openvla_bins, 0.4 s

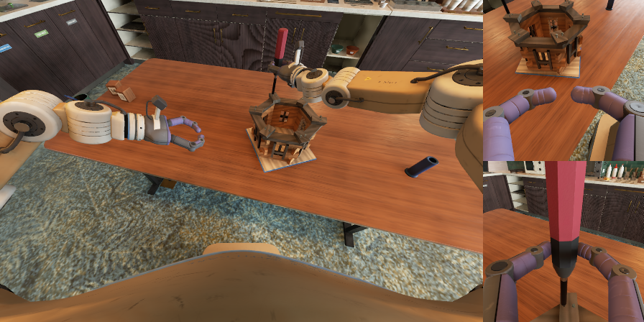R 138 -365 604, -27 -68 69, 96 -20 18, 23, tips 0 -19 145, 0 20 146. L -112 -78 463, 79 -1 61, 41 75 -52, 15, tips 0 16 130, 0 -15 130. Base. Head 0 55. Camera 605, 0 -57 -82

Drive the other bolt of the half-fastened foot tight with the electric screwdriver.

128 133 135 128 128 128 16 128 128 128 128 128 128 128 128 128 128 128 128 30 128 128 128 128 128 128 128 128 128 128 128
